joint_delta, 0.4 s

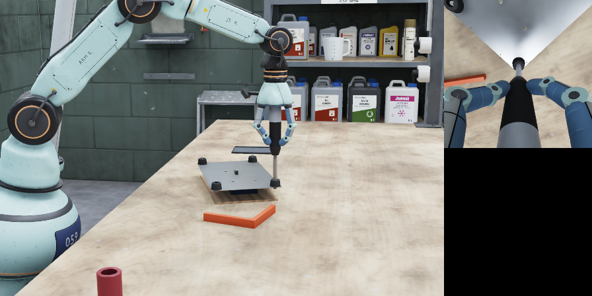R joints -19 27 75 -4 67 -14, 525 180 923, 0 -1 -100, 83 56 -1, 24, tips 0 -19 145, 18 9 146, -18 11 146. Torso joints 155. Base. Camera 680 -1401 1244, -18 96 -21, 98 18 -1

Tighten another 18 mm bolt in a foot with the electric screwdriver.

R500508502500495501485t500527483i465481472m535478472 B500500500
